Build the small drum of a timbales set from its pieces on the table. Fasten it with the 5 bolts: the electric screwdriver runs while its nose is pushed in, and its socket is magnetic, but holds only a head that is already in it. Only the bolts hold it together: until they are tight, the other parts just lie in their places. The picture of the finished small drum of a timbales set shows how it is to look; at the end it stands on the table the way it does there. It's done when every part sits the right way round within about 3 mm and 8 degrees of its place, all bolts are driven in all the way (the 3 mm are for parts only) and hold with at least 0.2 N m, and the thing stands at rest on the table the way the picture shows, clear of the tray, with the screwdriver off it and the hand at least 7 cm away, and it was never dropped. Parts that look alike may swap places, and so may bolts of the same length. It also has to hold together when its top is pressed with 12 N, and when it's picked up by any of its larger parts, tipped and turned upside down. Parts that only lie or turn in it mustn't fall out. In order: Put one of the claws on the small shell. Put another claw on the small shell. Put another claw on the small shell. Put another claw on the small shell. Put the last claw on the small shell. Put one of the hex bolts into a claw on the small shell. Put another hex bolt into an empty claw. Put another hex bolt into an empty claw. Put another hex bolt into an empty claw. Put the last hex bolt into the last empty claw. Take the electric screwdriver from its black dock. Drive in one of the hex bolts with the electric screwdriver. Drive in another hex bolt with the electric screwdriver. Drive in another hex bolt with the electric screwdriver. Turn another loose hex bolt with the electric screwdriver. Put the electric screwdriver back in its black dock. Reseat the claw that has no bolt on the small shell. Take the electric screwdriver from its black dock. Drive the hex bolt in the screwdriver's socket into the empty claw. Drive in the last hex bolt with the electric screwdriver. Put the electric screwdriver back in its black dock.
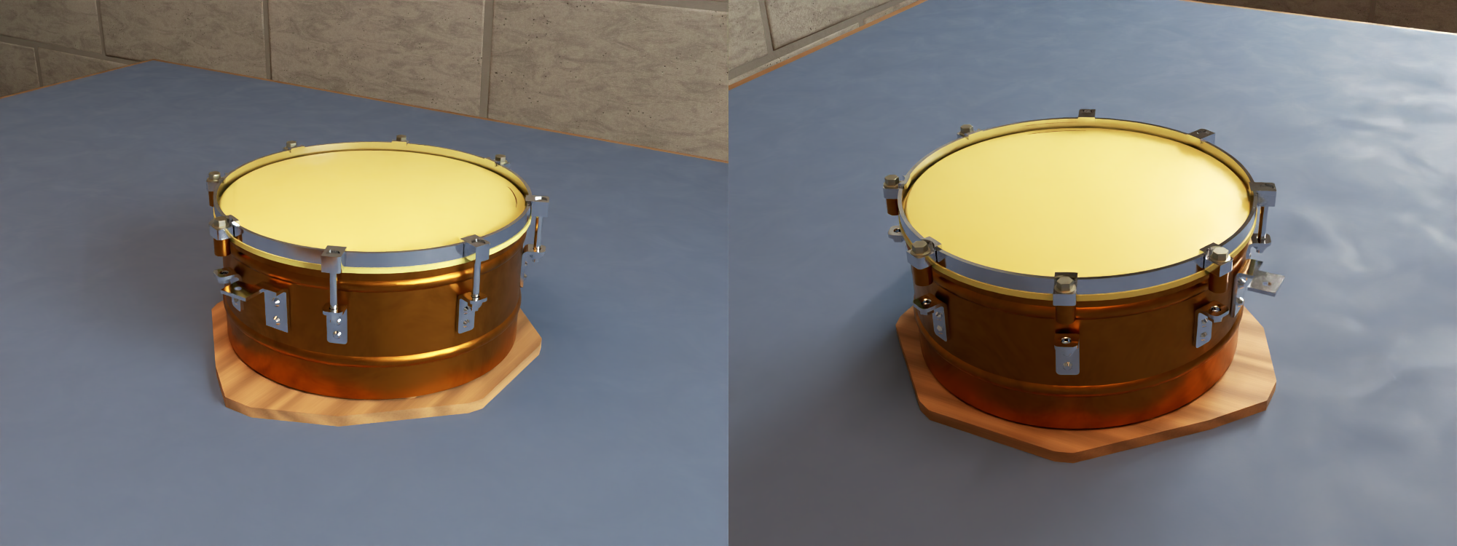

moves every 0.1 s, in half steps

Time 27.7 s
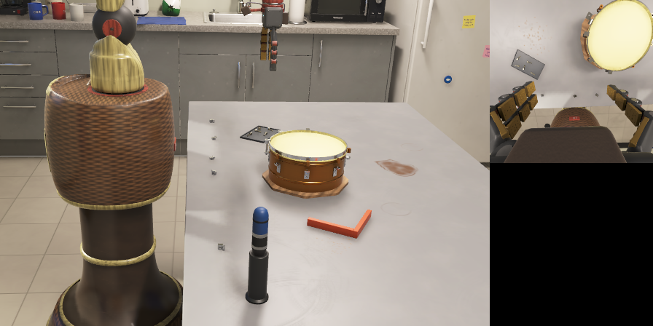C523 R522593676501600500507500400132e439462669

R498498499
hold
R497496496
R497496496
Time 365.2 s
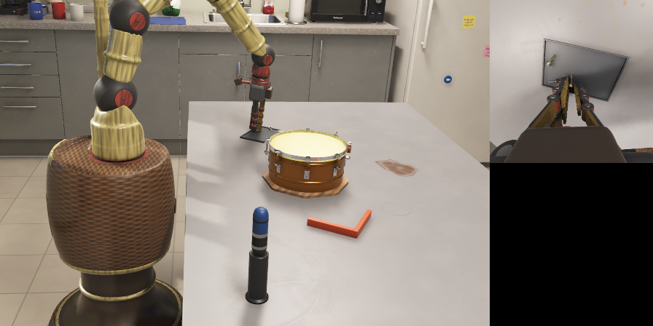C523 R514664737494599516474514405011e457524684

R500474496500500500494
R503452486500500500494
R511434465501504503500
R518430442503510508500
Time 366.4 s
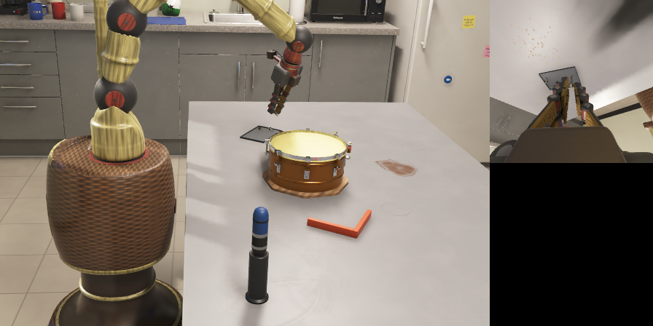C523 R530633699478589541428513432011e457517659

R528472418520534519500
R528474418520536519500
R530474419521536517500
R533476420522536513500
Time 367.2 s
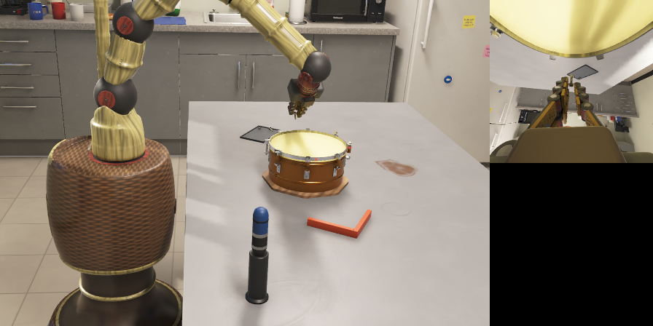C523 R545624664493564577402510483011e466522636

R531482415527536505500
R531486415528538503500
R535488417529538501500
R535488417528538498500
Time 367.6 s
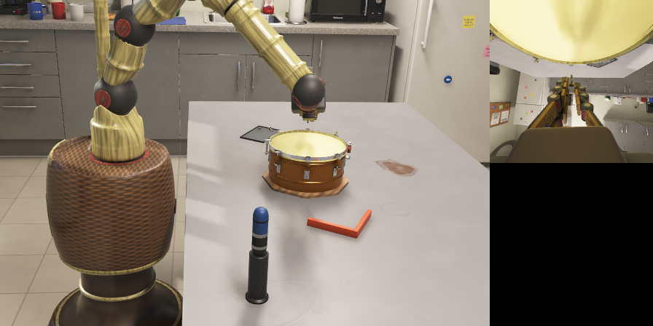C523 R552621645515546587401508513011e467526623

R532492418529538496500
R531496417528538494500
R532500418527538491500
R536506420527538491500
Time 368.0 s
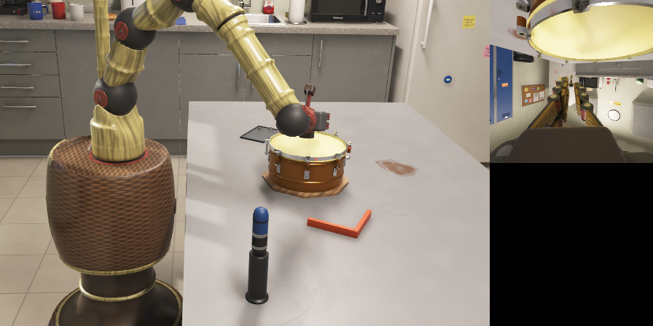C523 R560621626541526587409507541011e468532611

R537514422526538488500
R534520428522538487500
R526528439517532488500
R519532454513522491500
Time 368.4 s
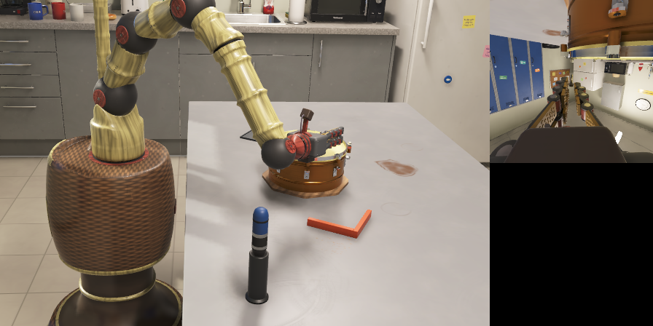C523 R567627611563509577422506562011e470541601

R510532471507512495500
R504528488
R498514499
R496502503
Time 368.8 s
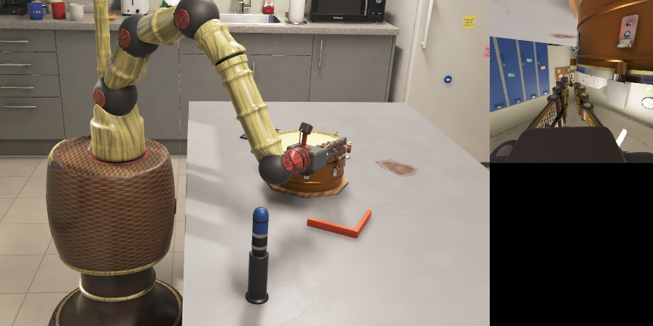C523 R568632608565506575424505565011e472547598

hold
hold
hold
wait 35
R498500504498500499500
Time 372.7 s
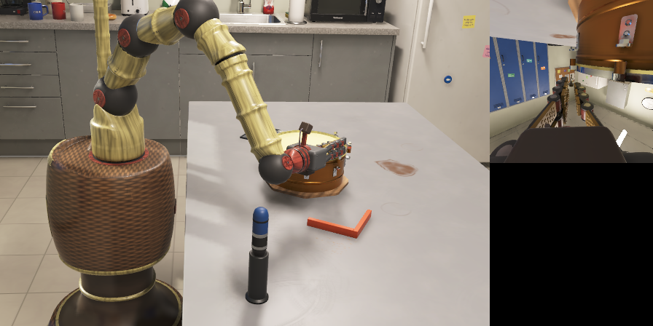C523 R568632608565507575424505565011e472546598

R499506511496500498500
R499506511496500498500
hold
hold
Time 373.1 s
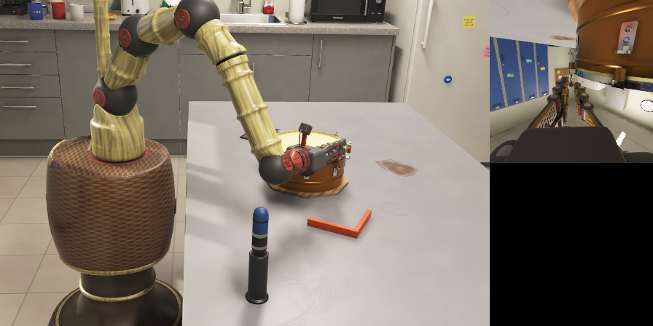C523 R568633609565507575424507565011e473547598

hold
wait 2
R498500504
R496502503
R497504501
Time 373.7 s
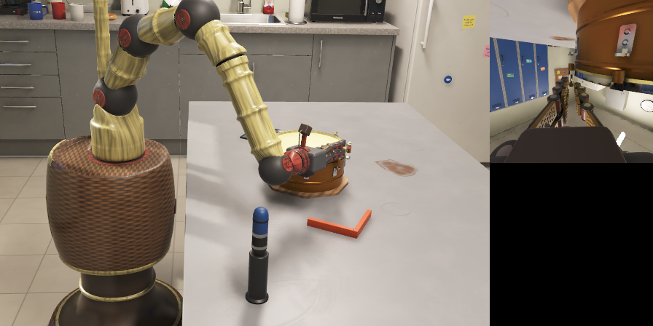C523 R568634609565507575424507565011e473547598

R497502501
R499502502
R499504502
R499506502
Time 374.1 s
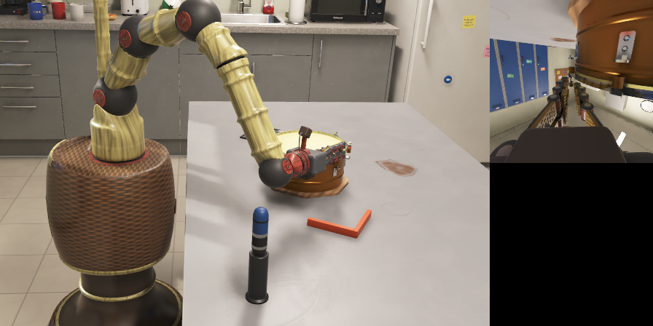C523 R568636609565507575424507565011e473548597

R499506502498500499500
R499506502
R497506501
R497504501
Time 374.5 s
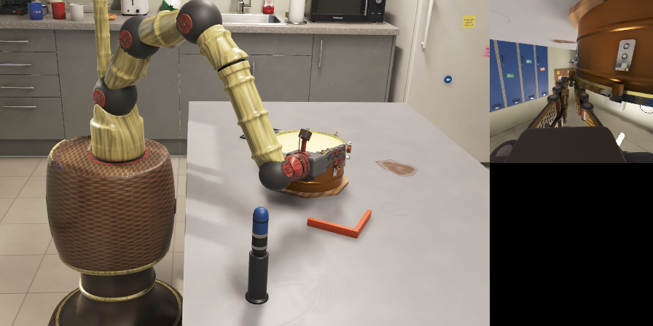C523 R568637609565507575424508565011e474549597

R499496502
hold
hold
hold
hold
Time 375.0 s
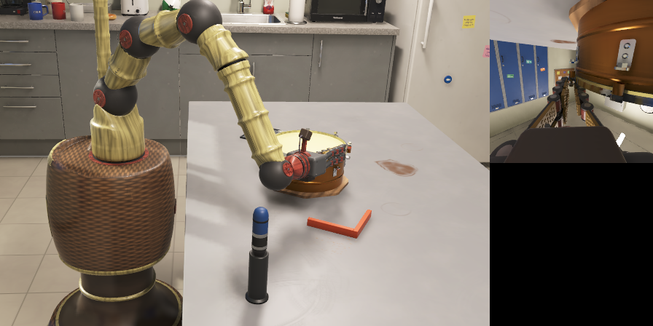C523 R568637609565508575424508565011e474549597

hold
hold
hold
hold
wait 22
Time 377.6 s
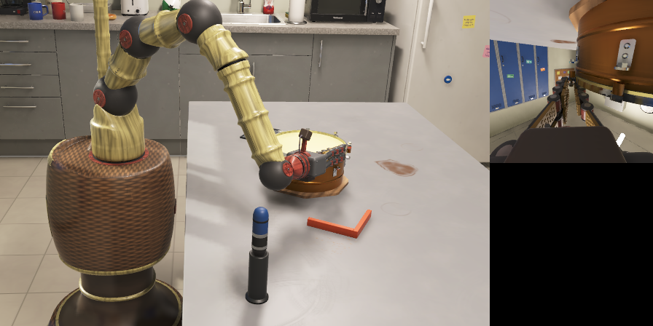C523 R568637609565508575424508565011e474549597

hold
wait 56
R496496500
R494496499500500500515
R495496502500500500514
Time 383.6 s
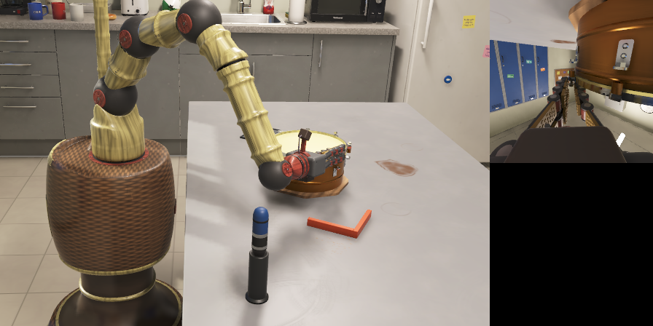C523 R568637609565508575424508565011e474549597

R496496503
hold
hold
hold
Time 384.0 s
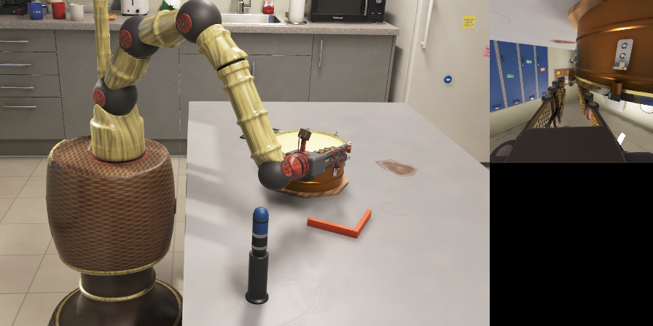C523 R568637609565508575424508565025e474549597

R497496501
R492486494500500500497
R483470485
R475450487494492499500
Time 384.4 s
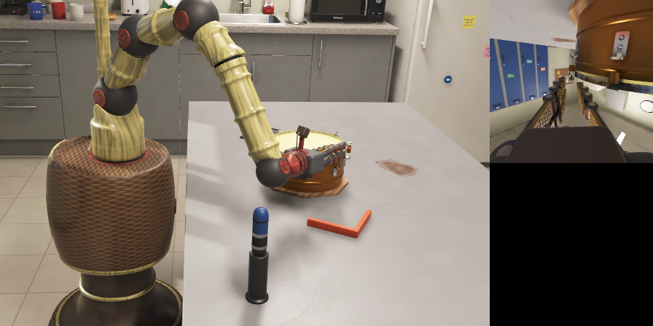C523 R565633606565508576424508565022e472547597

R469436500485484495500
R467440526475472492500
R468454551468462488500
R470470568465456485500
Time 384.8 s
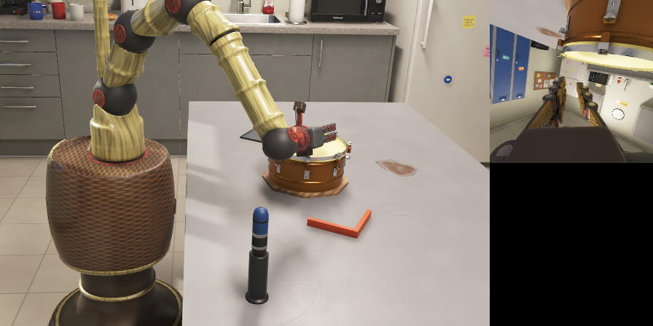C523 R559623613548520585413524543022e467538601

R469480574466454483500
R469488576469454482500
R469494576470454480500
R469498579471454478500
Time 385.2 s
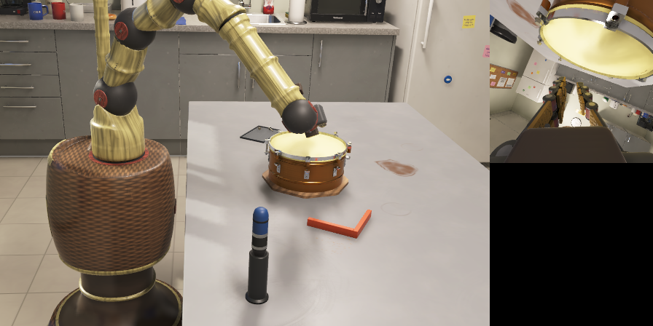C523 R552621629523536590410543506022e468533610

R469502583473454478500
R469504583476454477500
R469504579476452477500
R471506575476452477500
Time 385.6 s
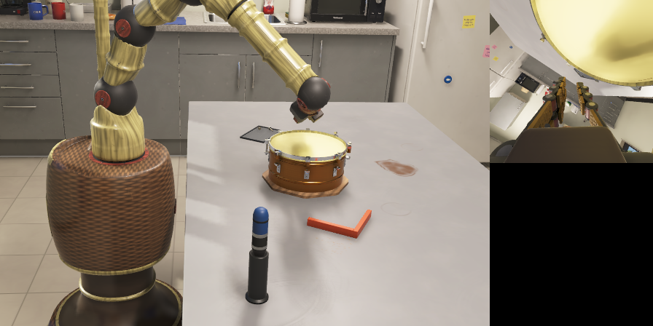C523 R546623646499551586424555467022e469529621

R472512578479454476500
R473516580481454475500
R473514580483452476500
R474512579486452475500
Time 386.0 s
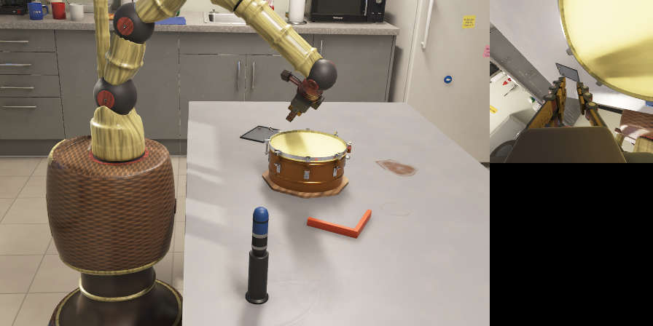C523 R541627663481564574452560436022e469527633

R476512575486454475500
R477514573486454475500
R477518573488452476500
R478520574490452475500
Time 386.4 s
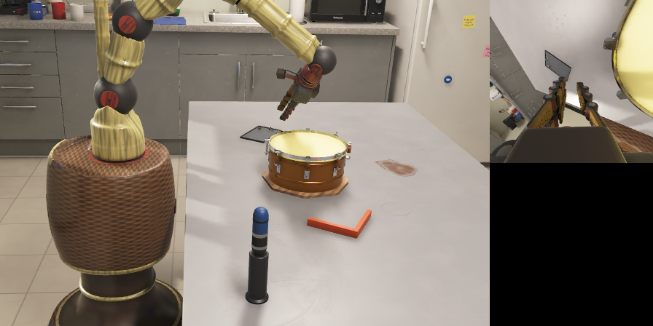C523 R536632679470575559490559420022e468525644

R480520575490452475500
R480518575492452476500
R480518575492452476500
R479520572494452477500
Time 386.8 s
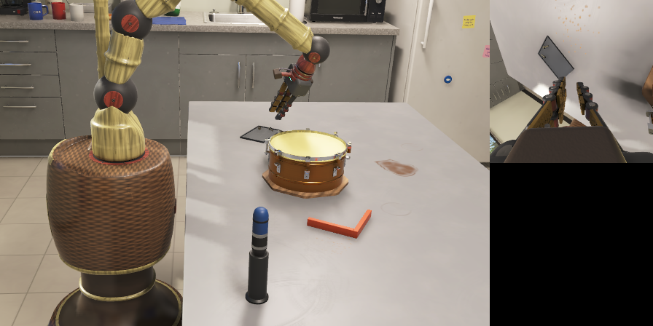C523 R532637696467585541530551419022e467524656

R477522572494450477500
R478522570496450476500
R480522571496450476500
R479524568496450478500
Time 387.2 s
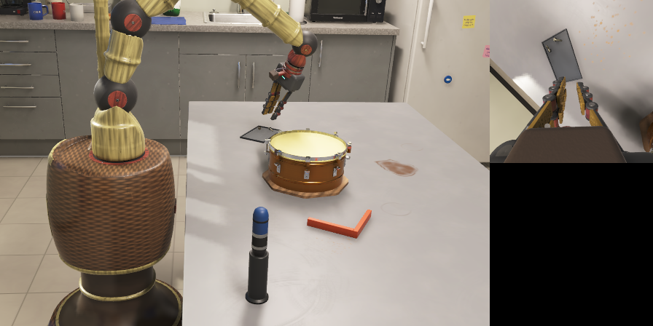C523 R528643712469592525566540436022e465525667

R479528568497450479500
R479530568497450479500
R480530571497450479500
R482530572497448479500
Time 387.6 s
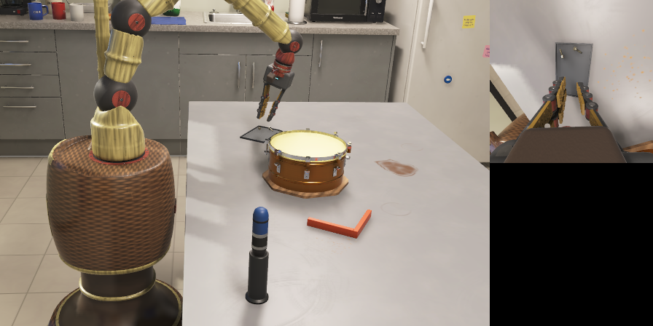C523 R524650727477597512590526466022e463526678

R485530571499448479500
R485528562500456482500
R486524551500464487500
R489522535500476491500
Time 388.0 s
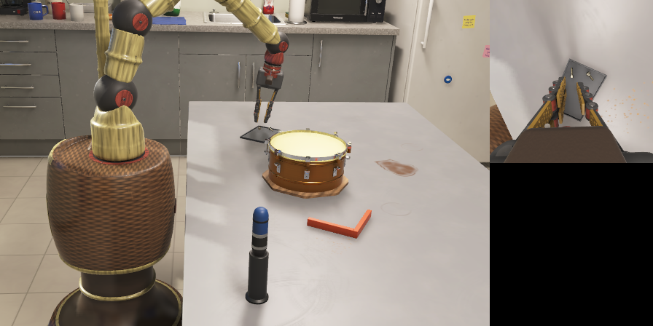C523 R522656741486599504599515496022e461529687

R492522521
R495516506
R496504500
hold
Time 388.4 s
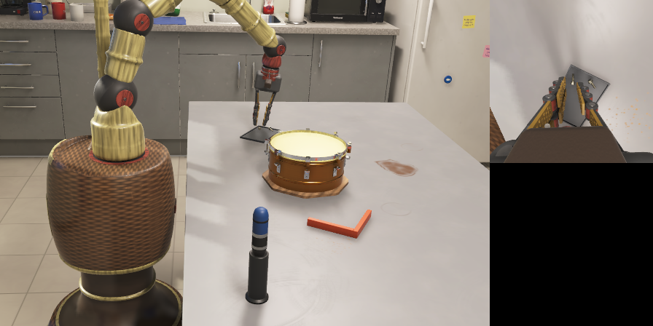C523 R521660742486599504599514498022e461531689

hold
hold
hold
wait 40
R499498497501500498495
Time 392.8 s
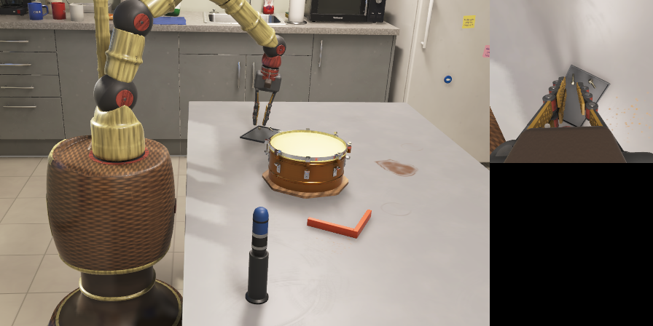C523 R521660743487599505599514498022e461531689

R499502497
R497506496500498500500
R497508496500498500505
R500508496
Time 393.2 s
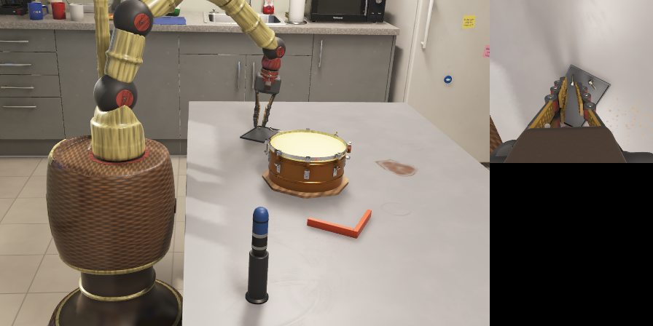C523 R521662742487599505599513498017e461531690

R498504495
R497504496
R497504496
R497506496
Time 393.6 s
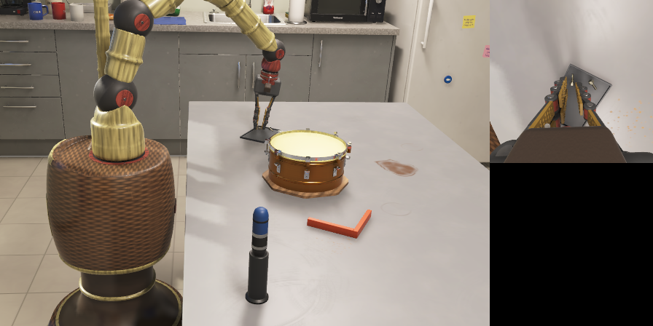C523 R521663742487599505599513498017e462532690

R499506497
R498504499
R498500499
hold
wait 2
